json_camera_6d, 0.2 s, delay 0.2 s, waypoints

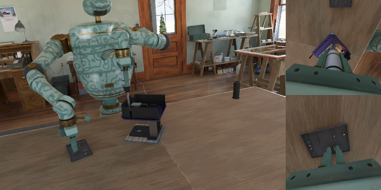R -310 239 911, 9 94 34, 49 25 -83, 15. L -77 -57 921, 9 94 33, -27 -30 92, 36. Base. Camera 537, -9 -94 -34
{"right": {"position": [-0.310, 0.239, 0.911], "rotation": [0.866, -0.241, 0.439, 0.493, 0.254, -0.832], "gripper": 0.015}, "left": {"position": [-0.077, -0.057, 0.921], "rotation": [-0.958, 0.173, -0.228, -0.272, -0.297, 0.915], "gripper": 0.036}, "base": [0.000, 0.000, 0.000]}

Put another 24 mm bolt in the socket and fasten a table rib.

{"right": {"position": [-0.309, 0.239, 0.911], "rotation": [0.864, -0.240, 0.441, 0.495, 0.250, -0.832], "gripper": 0.015}, "left": {"position": [-0.078, -0.065, 0.918], "rotation": [-0.956, 0.176, -0.235, -0.280, -0.307, 0.910], "gripper": 0.026}, "base": [0.000, -0.001, 0.000]}
